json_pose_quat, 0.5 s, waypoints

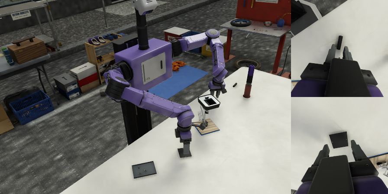R 522 -186 812, 0 0 -100, -80 60 0, 72. L 365 318 801, -19 15 -97, 63 77 -1, 27. Base. Camera 1079 -856 1700, -65 52 -55, 67 74 -9
{"right": {"position": [0.522, -0.186, 0.812], "rotation": [0.001, -0.448, 0.894, 0.002], "gripper": 0.072}, "left": {"position": [0.365, 0.318, 0.801], "rotation": [0.116, -0.334, -0.935, -0.036], "gripper": 0.027}, "base": [0.000, 0.000, 0.000]}

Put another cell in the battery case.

{"left": {"position": [0.362, 0.319, 0.780], "rotation": [0.115, -0.332, -0.936, -0.036]}}
